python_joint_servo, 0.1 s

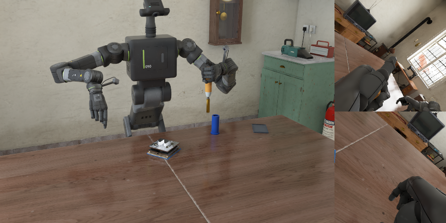R joints 54 71 -51 107 59 -63 35, 500 -367 152, 0 1 -100, 100 2 0, 30, tips 16 16 124, 15 78 125, 6 44 74, -10 40 66, -22 39 59. L joints 35 38 -16 109 104 -50 49, 471 98 353, -23 -97 -2, -97 22 2, 0, tips 64 -96 80, 21 -34 70, 5 -30 63, -11 -31 66, -29 -49 77. Torso joints 278. Base. Camera 1864 -495 671, -90 29 -33, 31 95 -2
right.servo_j([0.936, 1.238, -0.895, 1.875, 1.028, -1.095, 0.609])
right.gripper.move(0.030)
right.move_thumb(0.016, 0.016, 0.124)
right.move_index(0.015, 0.078, 0.125)
right.move_middle(0.006, 0.044, 0.074)
right.move_ring(-0.010, 0.040, 0.066)
right.move_little(-0.022, 0.039, 0.059)
left.servo_j([0.609, 0.671, -0.272, 1.899, 1.814, -0.871, 0.859])
left.gripper.move(0.000)
left.move_thumb(0.064, -0.096, 0.080)
left.move_index(0.021, -0.034, 0.070)
left.move_middle(0.005, -0.030, 0.063)
left.move_ring(-0.011, -0.031, 0.066)
left.move_little(-0.029, -0.049, 0.077)
torso.move(0.278)
base.move(0.000, 0.000, 0.000)

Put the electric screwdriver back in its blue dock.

right.move_thumb(0.015, 0.015, 0.124)
right.move_ring(-0.010, 0.041, 0.065)
right.move_little(-0.022, 0.040, 0.059)
left.servo_j([0.531, 0.729, -0.171, 1.911, 1.913, -0.925, 0.790])
left.move_thumb(0.065, -0.096, 0.079)
left.move_index(0.022, -0.036, 0.064)
left.move_middle(0.005, -0.034, 0.059)
left.move_ring(-0.011, -0.033, 0.062)
left.move_little(-0.029, -0.048, 0.076)
